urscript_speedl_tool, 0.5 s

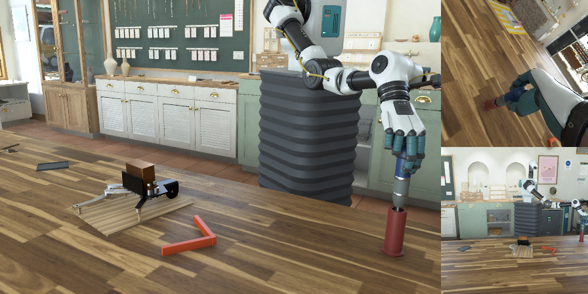R 396 262 795, 0 100 1, -4 1 -100, 24, tips 15 27 124, 23 65 125, 5 67 125, -10 43 56, -22 42 50. Base. Camera 474, 0 27 96, 100 0 0

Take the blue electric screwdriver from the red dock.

speedl(in_tool([0.001, -0.003, -0.137, 0.00, 0.00, 0.00]), a=5)
rq_move(233)
set_thumb([0.000, 0.000, 0.000])
set_index([0.000, 0.000, 0.000])
set_middle([0.000, 0.000, 0.000])
set_ring([0.000, 0.000, 0.000])
set_little([0.000, 0.000, 0.000])
set_base([0.000, 0.000, 0.000])
